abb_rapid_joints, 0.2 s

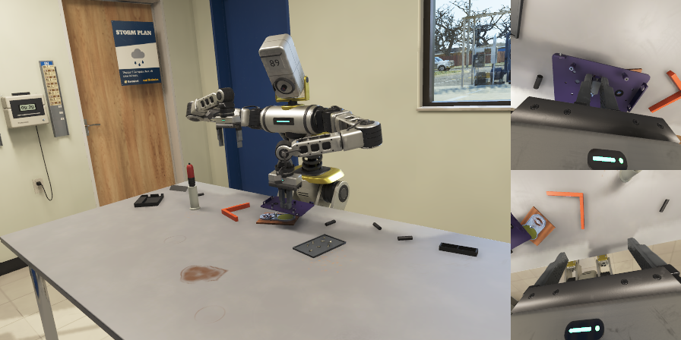R joints 105 44 -76 125 -67 102 -95, 312 -137 280, 0 1 -100, 0 -100 -1, 110. L joints 82 59 -92 112 90 -81 64, 391 228 89, -7 -11 -99, 21 -97 10, 16. Torso joints 360. Base. Camera 1415 1137 549, -68 -70 -23, -70 71 -9
T_ROB_R: MoveAbsJ [104.8,43.9,-76.1,125.2,-67.2,102.4,-94.6], vmax, fine, tool0;
T_ROB_R: g_MoveTo 110.0;
T_ROB_L: MoveAbsJ [82.2,59.3,-91.6,112.0,90.3,-81.1,63.9], vmax, fine, tool0;
T_ROB_L: g_MoveTo 16.0;
Set_torso [359.8];
Set_base [0.0,0.0,0.0];

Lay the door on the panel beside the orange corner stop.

T_ROB_R: MoveAbsJ [104.7,43.8,-76.3,125.3,-67.5,102.2,-94.6], vmax, fine, tool0;
T_ROB_L: MoveAbsJ [80.6,55.5,-91.8,115.7,89.2,-79.0,80.8], vmax, fine, tool0;
T_ROB_L: g_MoveTo 0.0;
Set_torso [361.3];
Set_base [-0.1,0.0,0.0];
